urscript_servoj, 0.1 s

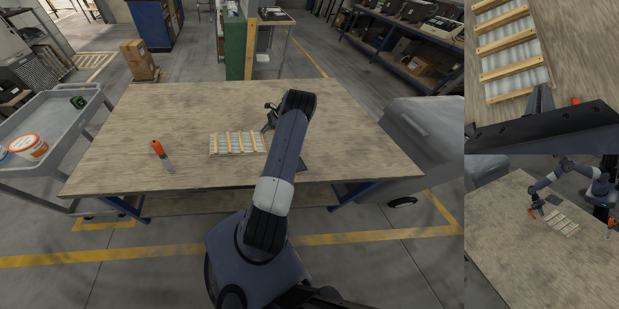R joints 45 67 47 28 81 -121, 539 -329 38, 17 48 -86, 93 -37 -2, 6. Torso joints 430. Base. Camera 9 121 688, 55 -25 -80, -42 -91 0
servoj([0.7792, 1.1664, 0.8246, 0.4822, 1.4096, -2.1131])
rq_move(241)
set_torso([0.430])
set_base([0.000, 0.000, 0.0000])

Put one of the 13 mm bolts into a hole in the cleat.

servoj([0.7755, 1.1664, 0.8236, 0.4815, 1.4086, -2.1096])
rq_move(255)
